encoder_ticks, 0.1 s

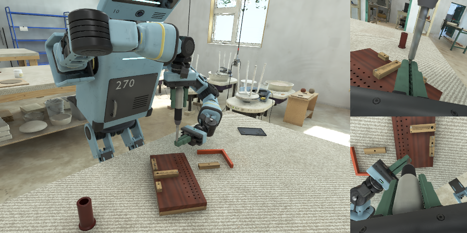R joints 129 14 -97 108 -73 83 116, 384 0 1050, 0 0 -100, -41 -91 0, 35. L joints 54 41 -69 102 -32 34 -106, 383 8 880, 0 -100 -5, -100 0 1, 2. Torso joints 453. Base. Camera 907 -564 1303, -64 67 -37, 71 70 4
3519,2211,942,3275,1212,2988,3365,35,2658,2520,1260,3204,1681,2437,840,2,453,0,0,2048

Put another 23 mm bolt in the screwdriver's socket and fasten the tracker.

3519,2210,941,3278,1210,2987,3368,1,2658,2520,1260,3204,1682,2437,840,5,453,0,0,2048
